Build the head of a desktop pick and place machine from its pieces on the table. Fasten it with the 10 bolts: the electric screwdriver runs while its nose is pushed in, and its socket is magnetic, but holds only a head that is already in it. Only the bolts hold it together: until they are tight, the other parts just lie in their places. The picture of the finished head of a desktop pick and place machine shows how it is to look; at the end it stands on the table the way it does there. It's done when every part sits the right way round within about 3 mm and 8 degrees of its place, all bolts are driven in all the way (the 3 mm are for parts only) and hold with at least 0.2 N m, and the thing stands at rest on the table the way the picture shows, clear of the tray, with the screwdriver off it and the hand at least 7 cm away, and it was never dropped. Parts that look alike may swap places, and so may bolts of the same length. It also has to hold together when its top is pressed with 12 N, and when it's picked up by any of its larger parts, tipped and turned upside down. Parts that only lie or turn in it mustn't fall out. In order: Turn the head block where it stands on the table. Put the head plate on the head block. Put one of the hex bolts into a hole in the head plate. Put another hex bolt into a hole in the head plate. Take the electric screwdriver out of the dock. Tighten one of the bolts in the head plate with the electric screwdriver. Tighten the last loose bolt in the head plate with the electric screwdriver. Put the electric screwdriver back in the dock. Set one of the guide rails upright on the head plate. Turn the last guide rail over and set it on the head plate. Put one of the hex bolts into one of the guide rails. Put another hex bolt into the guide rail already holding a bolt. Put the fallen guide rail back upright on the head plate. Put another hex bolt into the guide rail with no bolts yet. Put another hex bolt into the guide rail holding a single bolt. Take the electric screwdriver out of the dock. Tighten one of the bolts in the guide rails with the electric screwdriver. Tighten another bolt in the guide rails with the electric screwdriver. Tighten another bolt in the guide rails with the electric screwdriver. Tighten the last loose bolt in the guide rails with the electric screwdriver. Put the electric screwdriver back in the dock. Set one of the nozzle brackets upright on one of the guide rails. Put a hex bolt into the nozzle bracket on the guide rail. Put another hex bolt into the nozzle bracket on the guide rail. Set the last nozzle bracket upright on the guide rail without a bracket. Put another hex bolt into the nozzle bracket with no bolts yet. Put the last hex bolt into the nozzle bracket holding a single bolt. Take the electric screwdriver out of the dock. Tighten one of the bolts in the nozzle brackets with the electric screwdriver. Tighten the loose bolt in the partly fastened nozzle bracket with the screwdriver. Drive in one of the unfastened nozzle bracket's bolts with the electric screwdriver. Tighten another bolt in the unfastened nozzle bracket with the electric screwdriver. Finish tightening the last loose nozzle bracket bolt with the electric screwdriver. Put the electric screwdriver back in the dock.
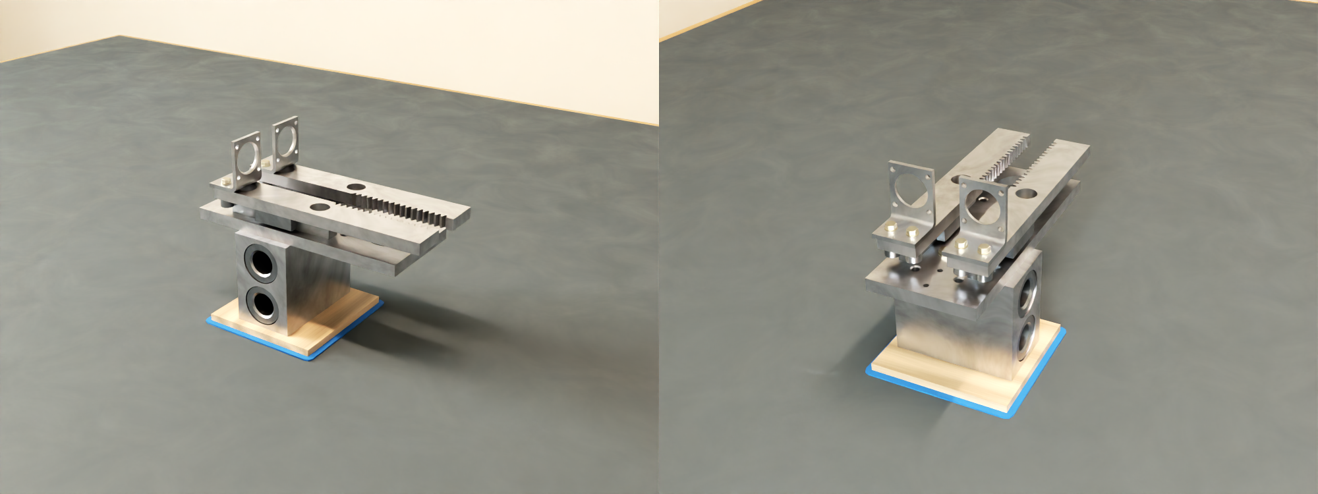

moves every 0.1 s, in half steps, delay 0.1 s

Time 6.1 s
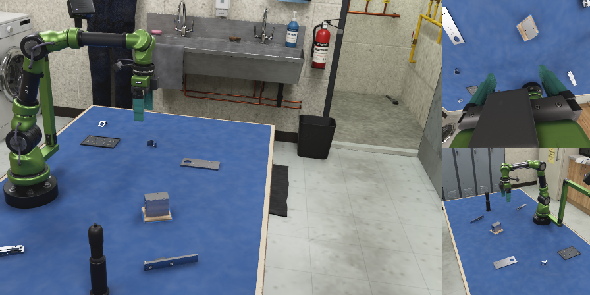C525 R445629580500600500487500401094e368579578

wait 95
R505508503
R511520506
R523540512
R534556518
R539570523
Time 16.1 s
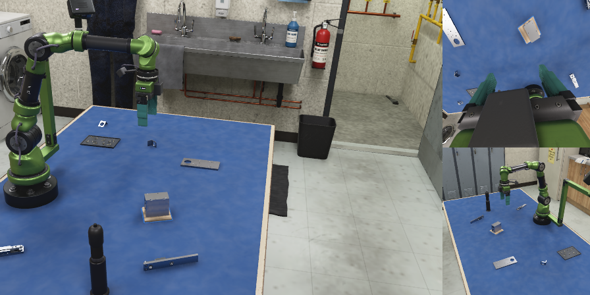C525 R449636582500600500487500401094e370580578

R538580527498498500486
R539582529
R539580529
R537576529502500498500
R535572530
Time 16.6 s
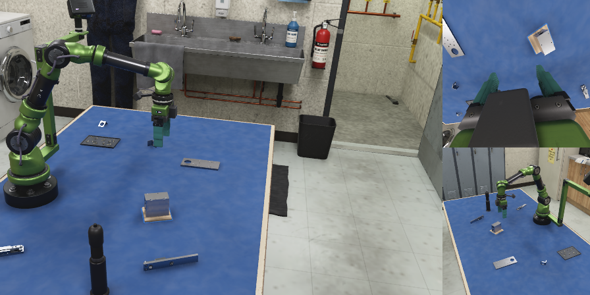C525 R459657589499600499488499401080e383584580

R528558527
R520542520
R512526510502502500500
R505514503
R502506500
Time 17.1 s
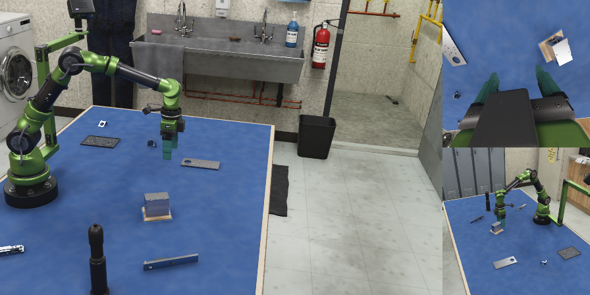C525 R465670595500600500487500401080e392590582

R500502500
hold
hold
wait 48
R498502492500496500500
R498506478500492500500
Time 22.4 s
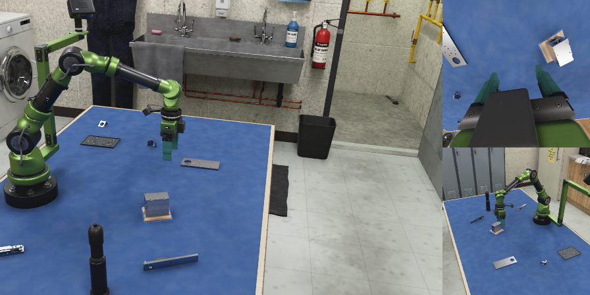C525 R465670594500600500488500401080e392590582

R495514456500486500500
R492524432500478500482
R487530415500472500500
R483530407500470500500
R479530408500470500500
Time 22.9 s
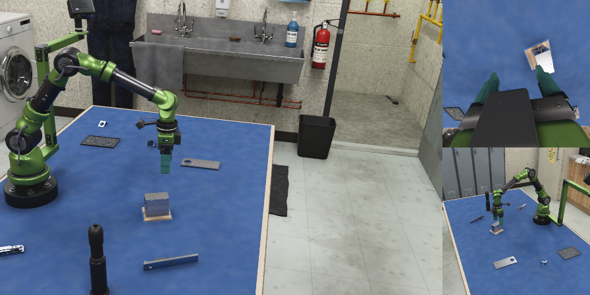C525 R463675578500600500506500400078e391589576

R476530413498472500500
R478532431498478498500
R485536456500486498500
R493532477500492500500
R496520491
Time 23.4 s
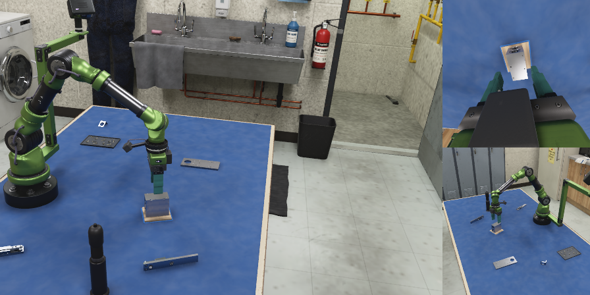C525 R458685560501600500527500404062e390589568

R498510498
hold
hold
hold
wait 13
R500504500
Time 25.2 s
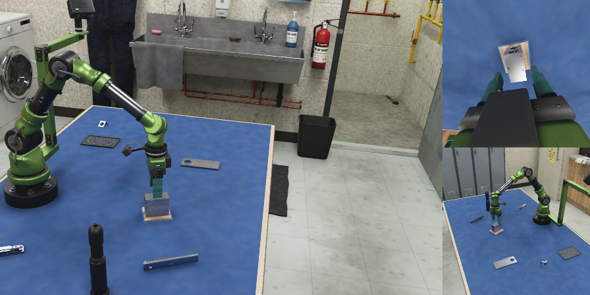C525 R458686559500600500527500404062e391590568

R502514502
R502524502
R502528502
R502530500
R500532500
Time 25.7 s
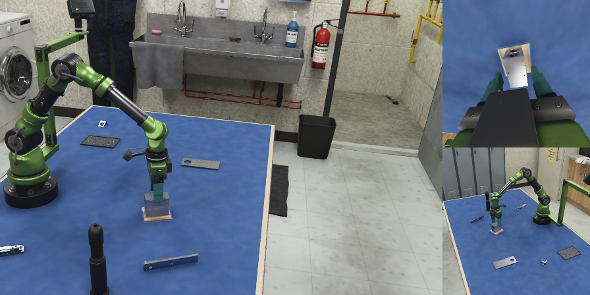C525 R458692560500600500527500404062e393591567

R498528500
R498518500
R500510500
hold
hold
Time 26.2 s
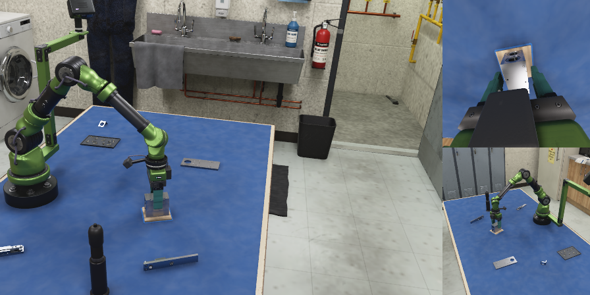C525 R458697560500600500527500404062e396593567

R500500500500500500460
R500500500500500500460
R500500500500500500460
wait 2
R500500500500500500460
R500500502500500500490
R500500502500500500490
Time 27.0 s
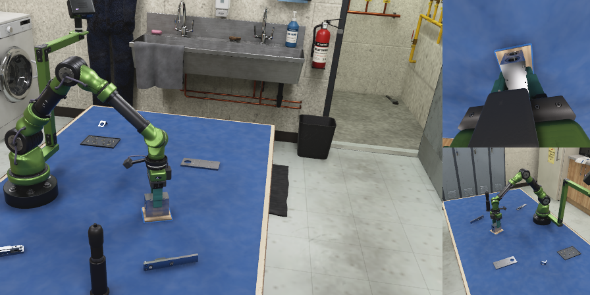C525 R458697560500600500527500404041e396593567

R500500502500500500490
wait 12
R500496502
R500488502500502500500
R502478502500506500500
R502478500500520500500
R502480498498534500500
R502486500500544500500
R502490500500550498500
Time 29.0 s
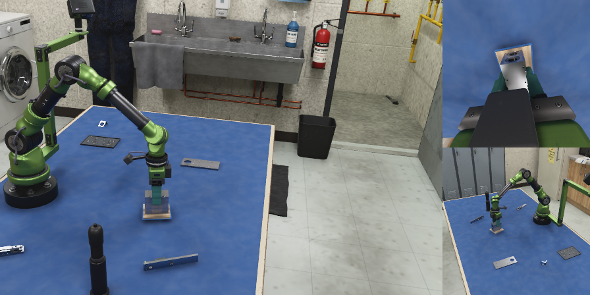C525 R458694560500600500508500400041e395592569

R500496498500550500500
R500496500500548500500
R500498500500544500500
R500500502500538500500
R498504500500528500500
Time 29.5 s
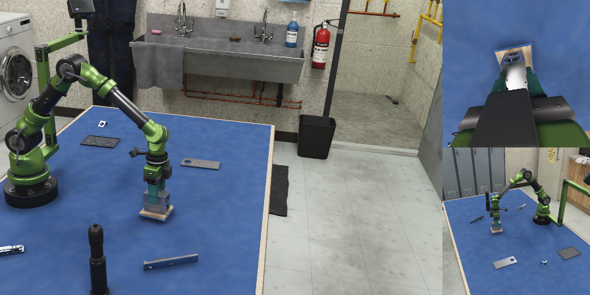C525 R458694560500600500468500405041e395592571

R500506500500518500500
R500508500
R500506500
R500504502
R500500502
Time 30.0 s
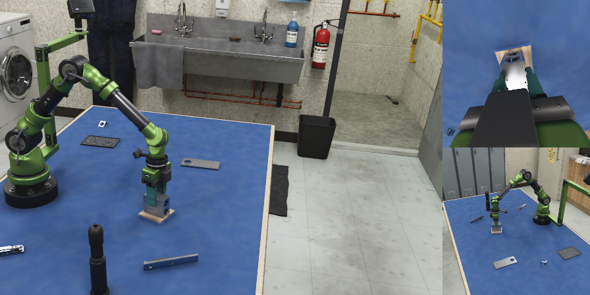C525 R458697560500600500454500411041e397593572

hold
R500498500500500500500
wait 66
R500502500500500500519
hold
hold
hold
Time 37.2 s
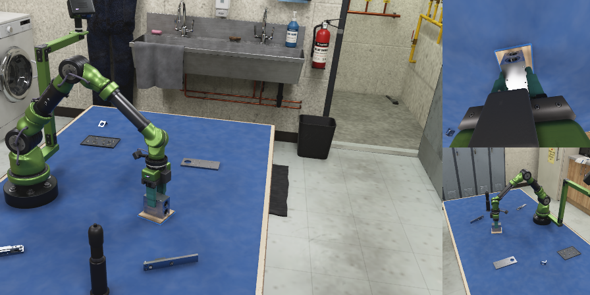C525 R458697560500600500454500411041e397593572

hold
hold
R498494500
R498480500
R498458500
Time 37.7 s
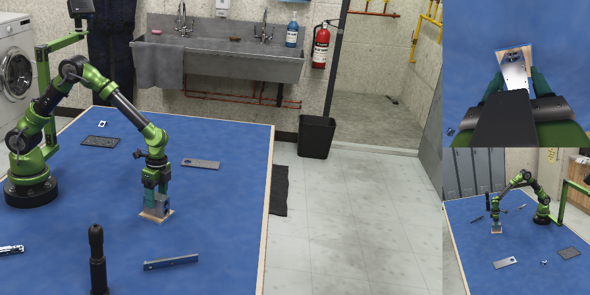C525 R458695560500600500454500411060e396592572

R499434504
R516434517500498500500
R545462542498494498500
R566488564497490496500
R572500575497488496500
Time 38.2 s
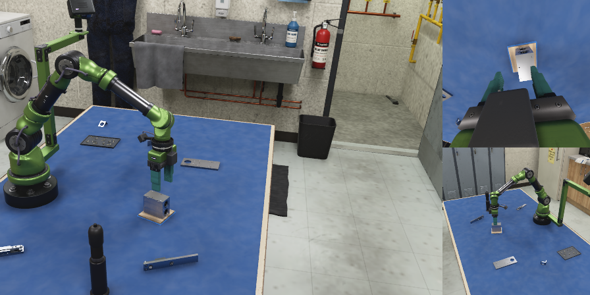C525 R466683568502600499458499409060e395592576

R569504580497488496520
R568508582497488495500
R564510585497488495500
R554514587497488495500
R545516591499490494500
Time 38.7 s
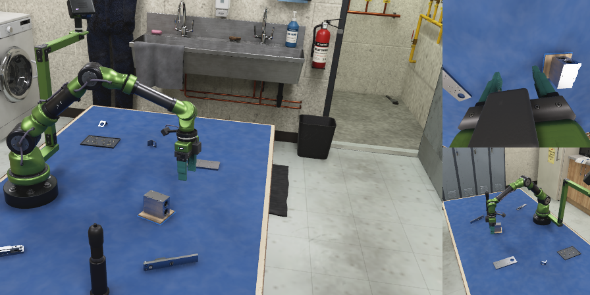C525 R484686591505600496468498405081e407603585

R539514592499490494500
R534514595499490494500
R526516599501490494500
R521520602501490494500
R517520603499490494500
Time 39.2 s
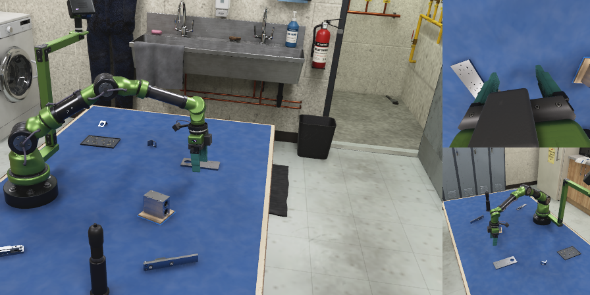C525 R491689615510599496476499403080e412613595

R509518604499490494500
R501516606501490494500
R494516603501490494500
R493518597501490496500
R494524581503492495500
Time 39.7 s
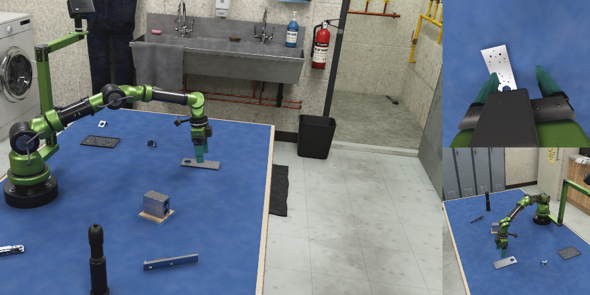C525 R492694643515599496485499401080e414626610

R496534552
R497536527502498498500
R498524511
R498510502
R500504500
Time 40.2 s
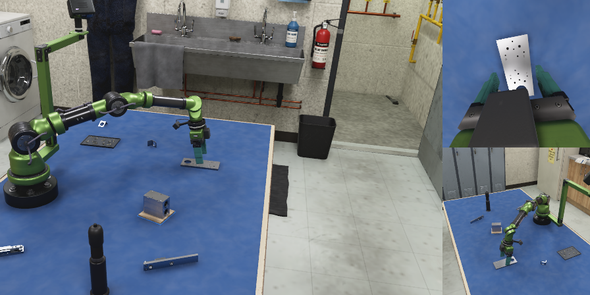C525 R491701653517598498488500401080e414635616

hold
hold
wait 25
R502504498
R504512497498500500500
R505520497
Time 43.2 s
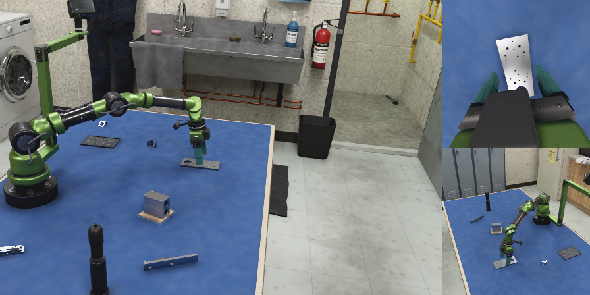C525 R491702653517598498488500401080e415636616

R504522497
R502520498500502500500
R500516500
R500510500
hold
